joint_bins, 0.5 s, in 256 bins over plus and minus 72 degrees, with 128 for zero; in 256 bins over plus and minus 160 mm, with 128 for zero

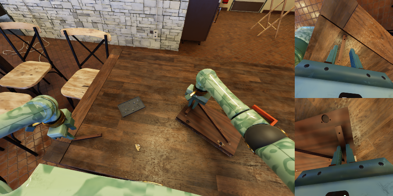R joints 52 14 -45 59 76 -111 96, 552 -173 821, -2 1 -100, 52 85 0, 14. L joints -14 67 -7 123 85 -95 -9, 287 394 845, 0 0 -100, 94 33 0, 36. Torso joints 368. Base. Camera 129 12 1397, 60 10 -79, 16 -99 0

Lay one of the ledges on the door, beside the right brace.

127 127 127 125 125 133 124 0 128 128 128 128 128 128 128 84 128 128 128 128
